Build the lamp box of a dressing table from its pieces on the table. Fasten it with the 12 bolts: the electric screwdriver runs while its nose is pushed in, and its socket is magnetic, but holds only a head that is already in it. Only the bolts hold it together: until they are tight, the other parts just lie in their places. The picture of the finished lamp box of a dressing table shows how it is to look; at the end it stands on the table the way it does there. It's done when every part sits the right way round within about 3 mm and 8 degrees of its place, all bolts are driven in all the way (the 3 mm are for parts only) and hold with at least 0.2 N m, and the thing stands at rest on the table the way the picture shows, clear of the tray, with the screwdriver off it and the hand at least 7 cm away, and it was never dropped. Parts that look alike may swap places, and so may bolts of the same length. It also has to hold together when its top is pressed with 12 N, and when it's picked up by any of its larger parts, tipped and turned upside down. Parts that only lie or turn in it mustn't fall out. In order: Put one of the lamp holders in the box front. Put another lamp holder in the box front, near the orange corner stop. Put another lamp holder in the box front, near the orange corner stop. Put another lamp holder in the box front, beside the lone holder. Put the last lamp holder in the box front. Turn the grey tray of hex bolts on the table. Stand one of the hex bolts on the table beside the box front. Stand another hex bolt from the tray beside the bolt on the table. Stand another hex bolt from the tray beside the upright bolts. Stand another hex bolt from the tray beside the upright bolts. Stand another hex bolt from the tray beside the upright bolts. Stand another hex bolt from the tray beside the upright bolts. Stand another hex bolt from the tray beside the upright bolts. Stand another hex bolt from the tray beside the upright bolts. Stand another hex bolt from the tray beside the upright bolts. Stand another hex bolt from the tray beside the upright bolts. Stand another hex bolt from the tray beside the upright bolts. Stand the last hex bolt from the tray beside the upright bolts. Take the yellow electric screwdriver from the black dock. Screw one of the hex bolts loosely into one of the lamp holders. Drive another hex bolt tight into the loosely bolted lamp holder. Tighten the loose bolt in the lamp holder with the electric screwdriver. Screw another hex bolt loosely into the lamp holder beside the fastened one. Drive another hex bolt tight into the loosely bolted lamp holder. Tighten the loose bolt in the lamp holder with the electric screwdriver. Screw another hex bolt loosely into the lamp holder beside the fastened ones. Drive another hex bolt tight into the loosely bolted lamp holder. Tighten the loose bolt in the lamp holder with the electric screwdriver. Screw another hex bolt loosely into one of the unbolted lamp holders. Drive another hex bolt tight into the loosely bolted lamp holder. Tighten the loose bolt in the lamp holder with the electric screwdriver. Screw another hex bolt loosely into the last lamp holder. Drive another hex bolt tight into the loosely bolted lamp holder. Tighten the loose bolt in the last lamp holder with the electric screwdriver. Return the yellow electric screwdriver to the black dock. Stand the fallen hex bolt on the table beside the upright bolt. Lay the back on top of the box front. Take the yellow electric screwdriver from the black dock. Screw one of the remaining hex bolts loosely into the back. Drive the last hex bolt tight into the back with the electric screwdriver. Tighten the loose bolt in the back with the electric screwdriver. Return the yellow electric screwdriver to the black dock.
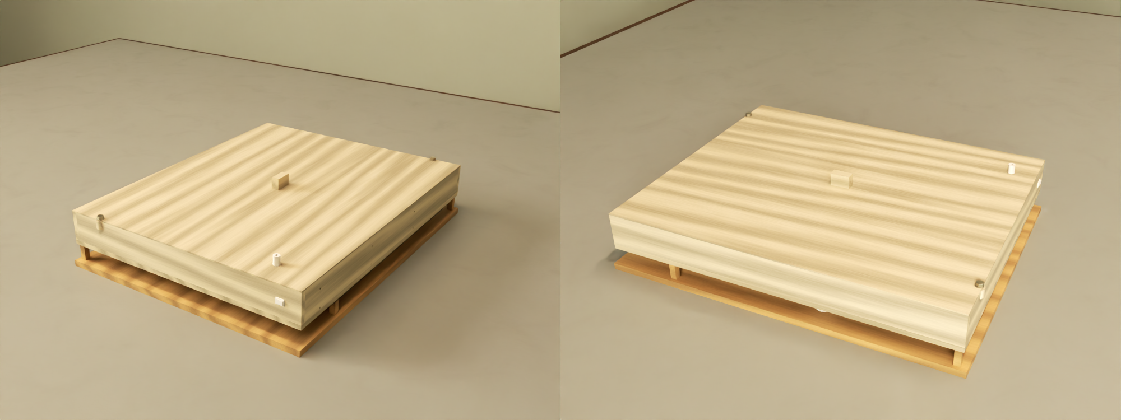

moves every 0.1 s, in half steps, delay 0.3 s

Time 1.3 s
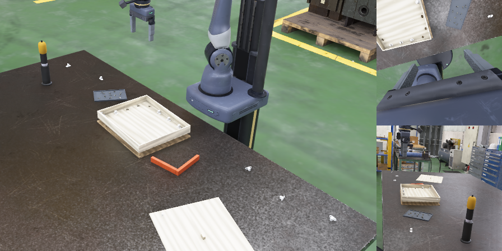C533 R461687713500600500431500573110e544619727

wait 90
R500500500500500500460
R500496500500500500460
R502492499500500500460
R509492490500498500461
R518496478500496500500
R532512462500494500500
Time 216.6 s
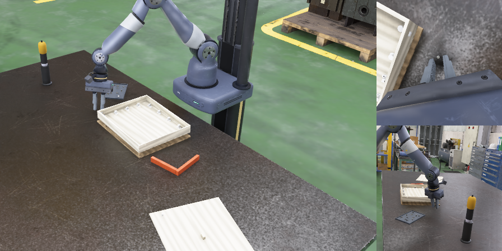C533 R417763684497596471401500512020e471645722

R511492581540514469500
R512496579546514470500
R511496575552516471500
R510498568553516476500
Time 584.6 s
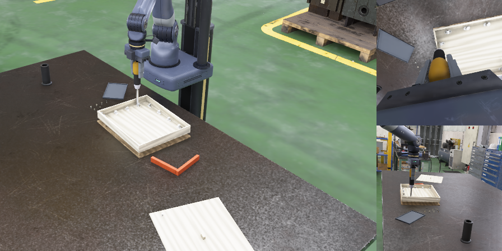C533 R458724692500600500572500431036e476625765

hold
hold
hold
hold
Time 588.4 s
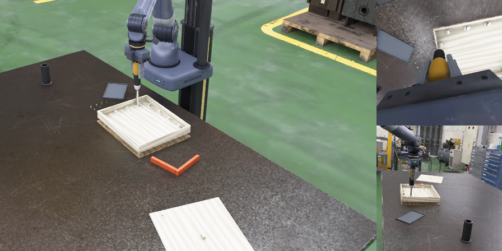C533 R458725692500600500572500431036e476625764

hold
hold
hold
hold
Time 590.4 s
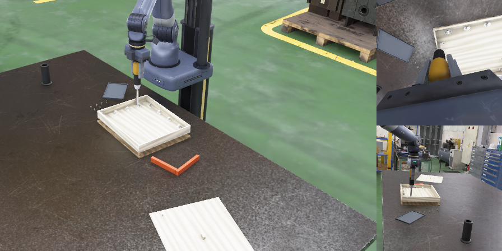C533 R458724692500600500572500431036e476625765

R500494502
R500492502
hold
R500492502
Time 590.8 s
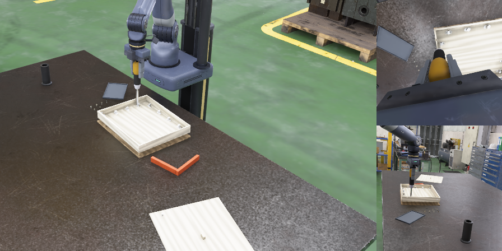C533 R458724692500600500575500434036e476625765

hold
hold
hold
hold
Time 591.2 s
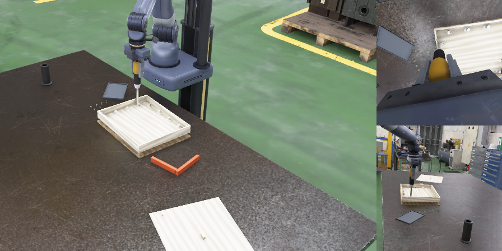C533 R458723692500600500575500434036e476625765

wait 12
R500494502
R500482502
R500476500498498500500
R506482493
R511492488
R513496487
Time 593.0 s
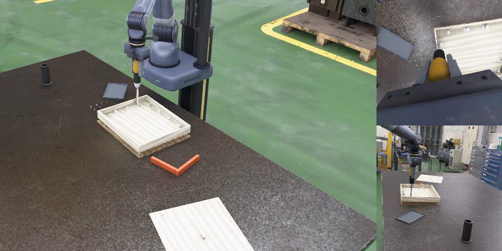C533 R458721692500600500575500434036e476625766

R511496488
R505502495
R500506500
R500506502
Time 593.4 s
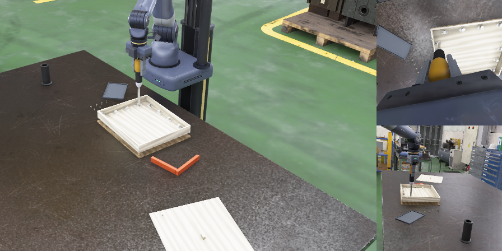C533 R461720689500600500576500435036e477625765

R500504502
R499504504
R499504504
R500504502
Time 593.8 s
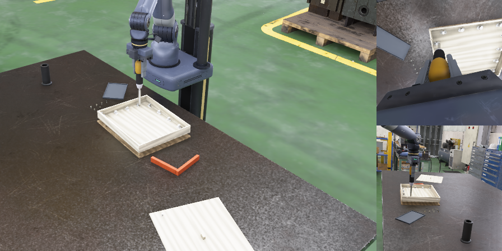C533 R461721689500600500576500435036e477626764

R500504502
R500504502
R500504502
R500508502
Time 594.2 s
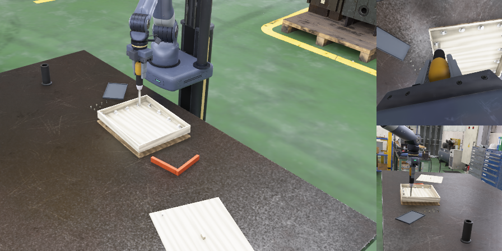C533 R461723689500600500576500435036e476626763

R500510502
hold
hold
hold
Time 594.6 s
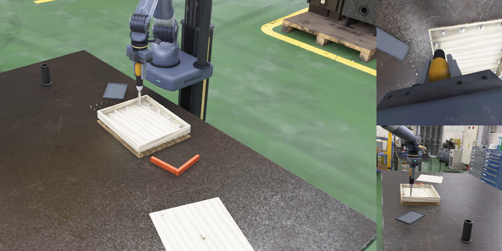C533 R461724689500600500576500435036e476626763

hold
hold
hold
hold
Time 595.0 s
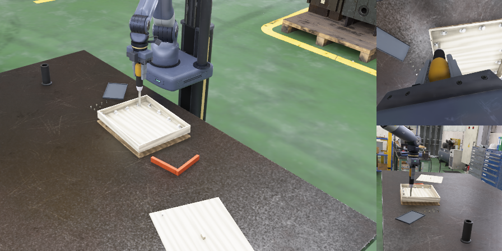C533 R461724689500600500576500435036e476626762

hold
hold
hold
hold
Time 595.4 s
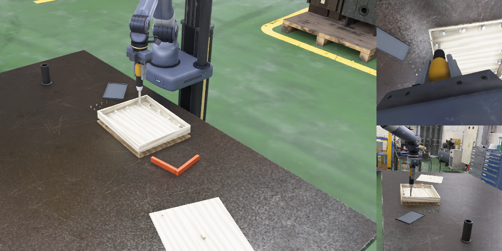C533 R461724689500600500576500435036e476626762

hold
hold
hold
hold
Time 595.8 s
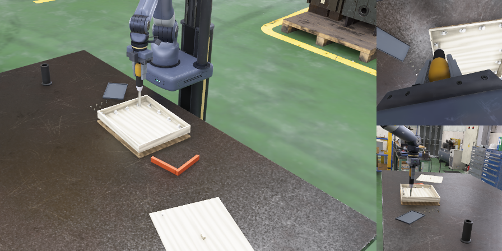C533 R461724689500600500576500435036e476626762

hold
hold
hold
R500506502
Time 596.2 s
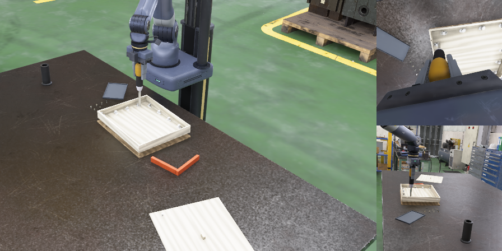C533 R461724689500600500576500435036e476626762

R500508502
R500508502
hold
hold
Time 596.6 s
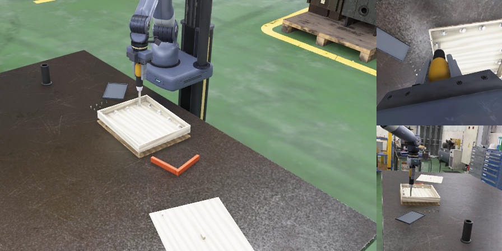C533 R461724689500600500576500435036e476626762

hold
hold
hold
hold
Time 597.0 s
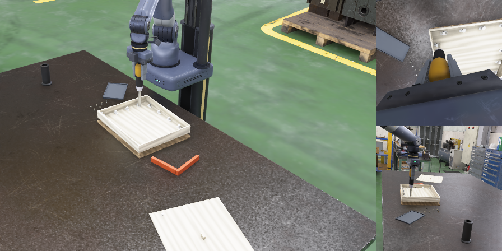C533 R461725689500600500576500435036e476626762

hold
hold
hold
hold
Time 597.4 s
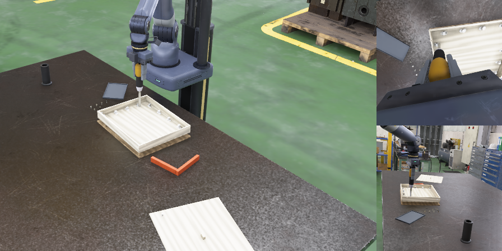C533 R461725689500600500576500435036e476626762

hold
hold
hold
hold
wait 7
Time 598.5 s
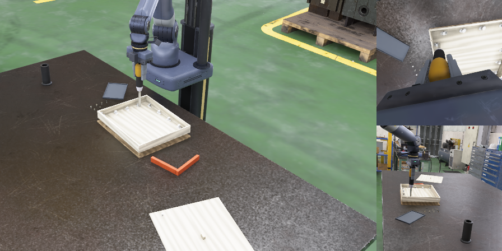C533 R461725689500600500576500435036e476626762

R500504500
R500500500
R500498500
R500496502
R500496502500498500500
R500498502500492500500
R500496502500490500500
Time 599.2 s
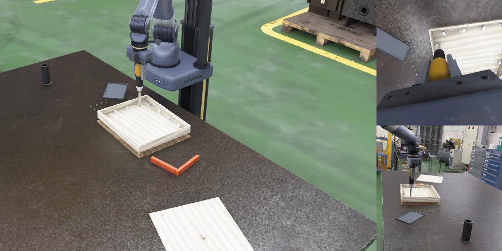C533 R461724689500600500576500435036e476626762

R500494502
hold
R500490502
hold
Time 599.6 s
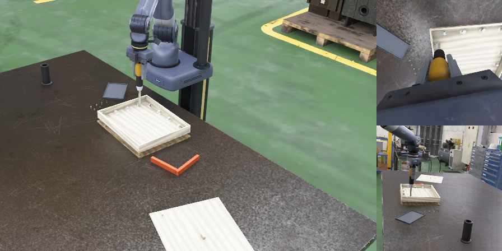C533 R461724689500600500579500439036e476626763

hold
hold
hold
hold
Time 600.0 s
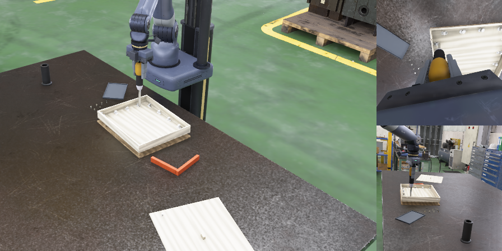C533 R461723689500600500579500439036e476626763

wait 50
R500494502
R500490502
R499480504
R499468506
R501456513500504500500
R496452524500512500500
R472470539498528500500
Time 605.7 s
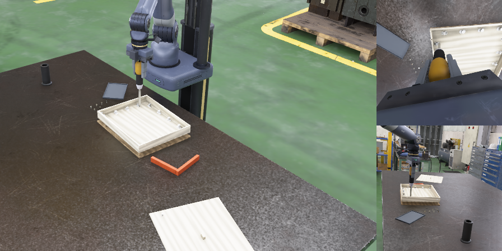C533 R461721689500600500579500439036e477626764

R442498546498544500500
R419512522500544498500
R406514490502534500500
R403516468502526500500
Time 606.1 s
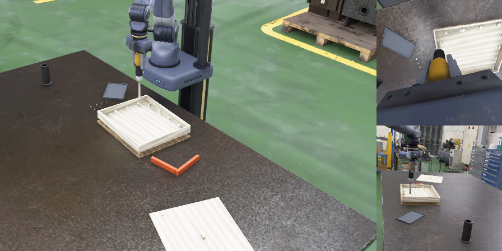C533 R459713694500600499572500431036e477623770

R407516461500520500500
R411516458500518502500
R421518460500514502500
R440518467498510501500
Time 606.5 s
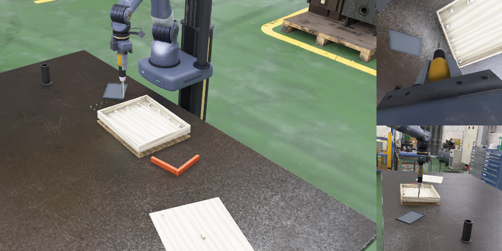C533 R440717693501600500550500413036e470626765

R457516475498508501500
R473514485
R485514492500502500500
R493508496
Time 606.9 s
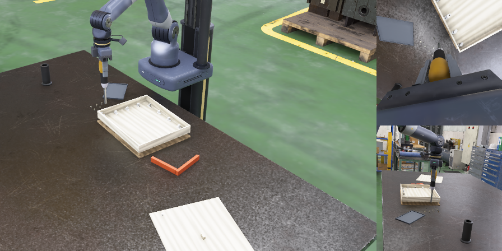C533 R423721685501600500540500408036e460633755

R498504500
hold
hold
hold
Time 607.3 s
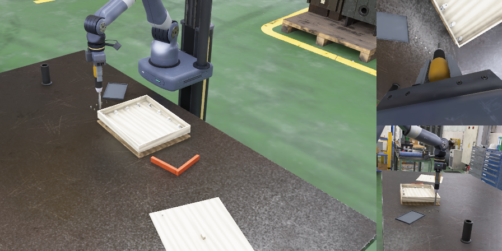C533 R418725682500600500538500407036e457636751

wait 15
R500496502
R498498501
R494502501
R491504502
R491504502
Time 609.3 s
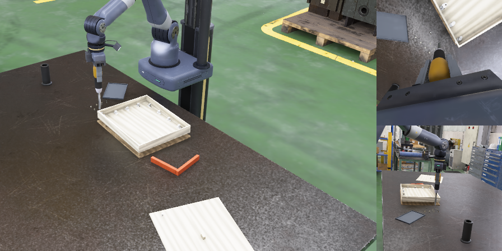C533 R418725682500600500538500407036e457636751

R494502501
R498502501
R500502502
R501502502
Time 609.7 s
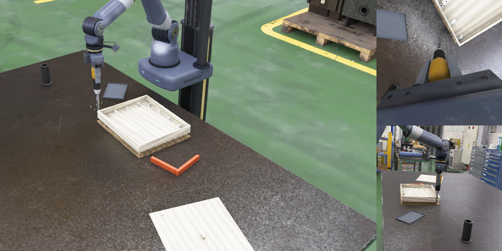C533 R417727682500600500538500407036e456637750

R501500502
hold
hold
hold
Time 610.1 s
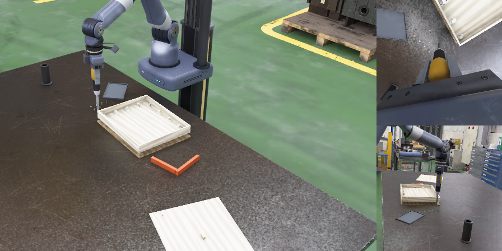C533 R417728682500600500538500407036e456637750

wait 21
R500500502
R500506502
R501506504500510500500
R501502504500526500500
R501500502500546500500
R501500502500564500500
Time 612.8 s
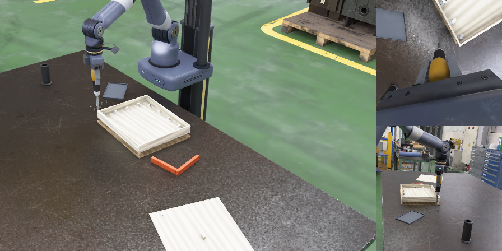C533 R416729682500600500538500407036e456637749

R501502502500576500500
R501502502500580498500
R501500502500584498500
R500498502500584500500
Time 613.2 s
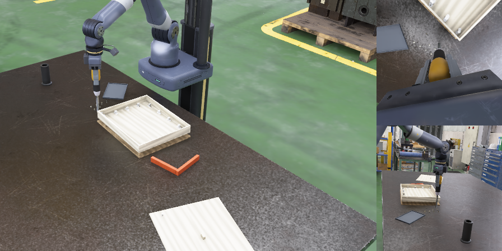C533 R417729682500600499506499400036e456637750

R501498502500584500500
R500498502500588500500
R500498502500588500500
R500498502500588500500
